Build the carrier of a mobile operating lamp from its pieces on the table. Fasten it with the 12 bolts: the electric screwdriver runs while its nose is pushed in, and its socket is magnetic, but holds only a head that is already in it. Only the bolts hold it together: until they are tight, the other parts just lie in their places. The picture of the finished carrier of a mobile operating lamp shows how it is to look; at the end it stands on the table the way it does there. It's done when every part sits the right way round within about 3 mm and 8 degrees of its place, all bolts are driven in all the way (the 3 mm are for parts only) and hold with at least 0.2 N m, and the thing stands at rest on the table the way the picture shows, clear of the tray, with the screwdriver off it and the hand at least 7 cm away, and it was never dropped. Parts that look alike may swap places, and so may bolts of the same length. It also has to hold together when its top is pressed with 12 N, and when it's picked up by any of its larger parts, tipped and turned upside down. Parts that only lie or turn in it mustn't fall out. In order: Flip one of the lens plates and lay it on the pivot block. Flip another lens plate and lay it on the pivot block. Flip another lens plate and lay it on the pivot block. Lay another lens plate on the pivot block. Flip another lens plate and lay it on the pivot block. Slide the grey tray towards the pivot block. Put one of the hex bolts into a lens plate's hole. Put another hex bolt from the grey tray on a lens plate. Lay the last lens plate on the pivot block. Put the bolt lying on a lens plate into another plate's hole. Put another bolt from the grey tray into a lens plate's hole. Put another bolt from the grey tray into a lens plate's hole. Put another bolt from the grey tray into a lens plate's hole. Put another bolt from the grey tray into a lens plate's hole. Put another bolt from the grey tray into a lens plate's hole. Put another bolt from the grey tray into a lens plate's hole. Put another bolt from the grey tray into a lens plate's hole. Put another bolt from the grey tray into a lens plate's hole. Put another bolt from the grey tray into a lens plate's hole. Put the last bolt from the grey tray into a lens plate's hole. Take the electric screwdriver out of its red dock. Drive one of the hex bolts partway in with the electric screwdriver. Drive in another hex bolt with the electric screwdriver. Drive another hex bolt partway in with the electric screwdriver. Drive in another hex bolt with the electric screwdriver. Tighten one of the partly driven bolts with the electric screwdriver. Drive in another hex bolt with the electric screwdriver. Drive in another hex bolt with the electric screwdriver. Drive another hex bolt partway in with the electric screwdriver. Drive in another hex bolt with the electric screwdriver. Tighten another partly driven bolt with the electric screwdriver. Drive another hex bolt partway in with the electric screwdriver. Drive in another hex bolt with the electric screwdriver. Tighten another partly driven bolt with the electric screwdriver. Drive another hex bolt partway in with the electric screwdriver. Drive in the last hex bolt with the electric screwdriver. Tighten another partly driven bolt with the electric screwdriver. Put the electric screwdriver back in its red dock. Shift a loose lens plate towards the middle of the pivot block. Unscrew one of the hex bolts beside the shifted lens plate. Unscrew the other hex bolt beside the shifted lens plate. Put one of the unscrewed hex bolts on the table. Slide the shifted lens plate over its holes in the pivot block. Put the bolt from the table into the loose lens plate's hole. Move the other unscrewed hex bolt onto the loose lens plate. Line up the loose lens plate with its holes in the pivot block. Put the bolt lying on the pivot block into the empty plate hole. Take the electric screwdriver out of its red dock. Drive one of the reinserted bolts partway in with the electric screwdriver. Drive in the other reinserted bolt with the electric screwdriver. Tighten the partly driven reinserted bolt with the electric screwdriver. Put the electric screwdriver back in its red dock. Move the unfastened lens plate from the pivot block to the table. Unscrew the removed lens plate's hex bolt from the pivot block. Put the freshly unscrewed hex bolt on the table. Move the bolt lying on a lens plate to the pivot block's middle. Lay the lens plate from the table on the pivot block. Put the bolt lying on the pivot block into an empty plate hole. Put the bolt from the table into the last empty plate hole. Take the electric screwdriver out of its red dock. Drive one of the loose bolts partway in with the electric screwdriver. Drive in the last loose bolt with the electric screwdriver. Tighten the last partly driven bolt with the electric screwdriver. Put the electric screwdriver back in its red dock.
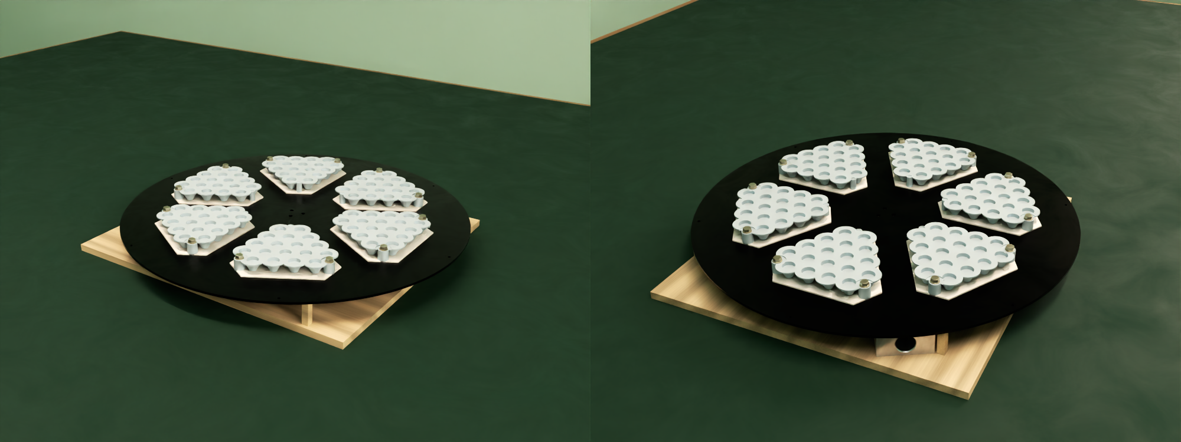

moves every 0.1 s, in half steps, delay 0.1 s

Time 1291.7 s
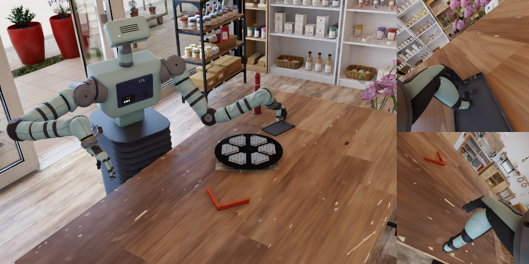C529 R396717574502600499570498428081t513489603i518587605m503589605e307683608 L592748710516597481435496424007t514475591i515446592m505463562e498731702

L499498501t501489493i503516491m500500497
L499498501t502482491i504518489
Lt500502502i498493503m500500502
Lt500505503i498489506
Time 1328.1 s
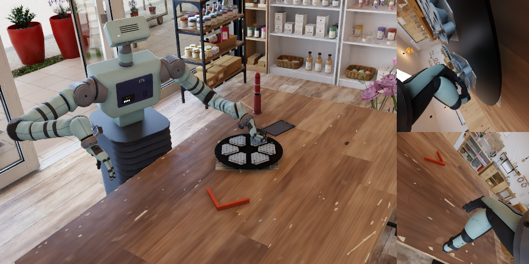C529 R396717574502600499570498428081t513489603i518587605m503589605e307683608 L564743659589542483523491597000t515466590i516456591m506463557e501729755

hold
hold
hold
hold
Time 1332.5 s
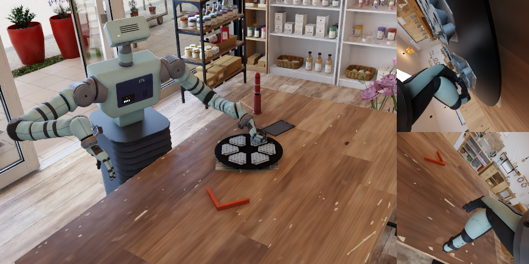C529 R396717574502600499570498428081t513489603i518587605m503589605e307683608 L564743659589542483523491597000t515466590i516456591m506463557e500729755

hold
Lt500501500
L499496501
L497496503
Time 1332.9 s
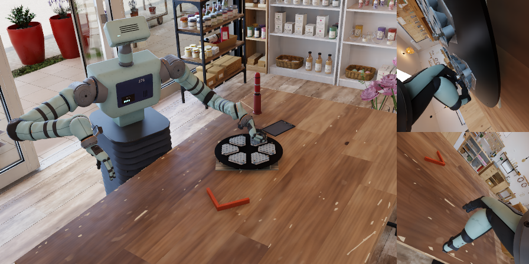C529 R396717574502600499570498428081t513489603i518587605m503589605e307683608 L564743659589542483523491597000t515468590i516454591m506463557e500729755

Li500499500
Lm500500503
L500496503t500504500i499495500m500500504
L499494504t500505500i499495500
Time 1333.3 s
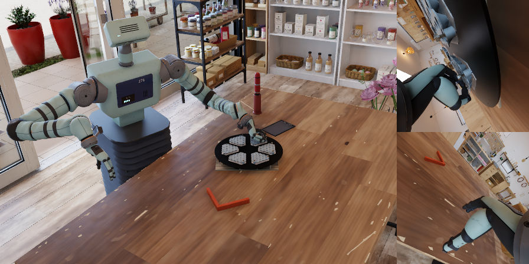C529 R396717574502600499570498428081t513489603i518587605m503589605e307683608 L564743660589542483523491597000t515468590i516453591m506463559e500729756

L497494503m500500503
hold
hold
L496496501
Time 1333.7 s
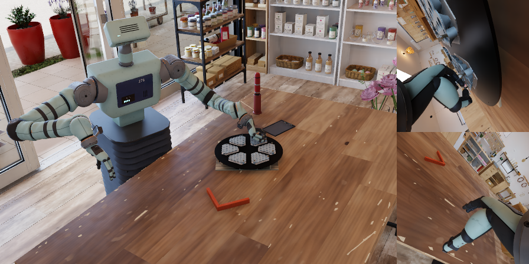C529 R396717574502600499570498428081t513489603i518587605m503589605e307683608 L563742660589542483523491597004t515472590i515449591m506463562e500729756

L491490503
L489482503
L486470503
L483454505
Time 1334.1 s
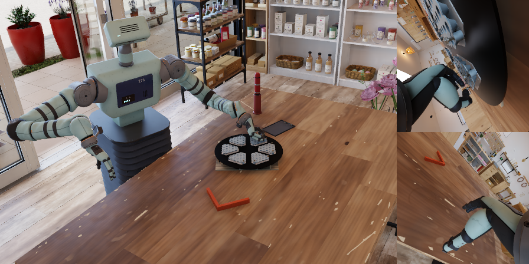C529 R396717574502600499570498428081t513489603i518587605m503589605e307683608 L561740660589542483522491597004t515472590i515449591m506463562e500729757

L486446506
L490452504e511492497
L494466503
L499484501
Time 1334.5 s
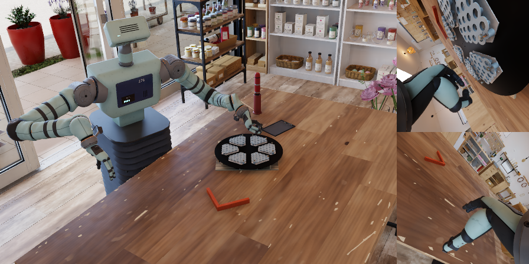C529 R396717574502600499570498428081t513489603i518587605m503589605e307683608 L559730661589542483523491597004t515472590i515449591m506463562e502727757

hold
L499496501
hold
hold
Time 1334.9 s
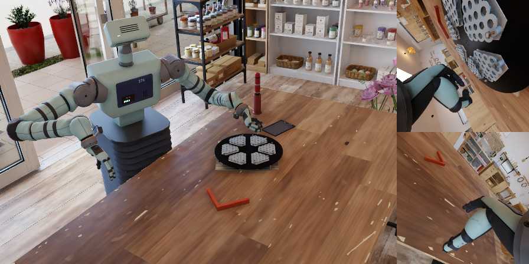C529 R396717574502600499570498428081t513489603i518587605m503589605e307683608 L559729661589542483523491597004t515472590i515449591m506463562e502727757

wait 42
Lt500503500i500497500
L501494504500494503500t499509500i499492500
L504488510499488507500
L507480516496480510500
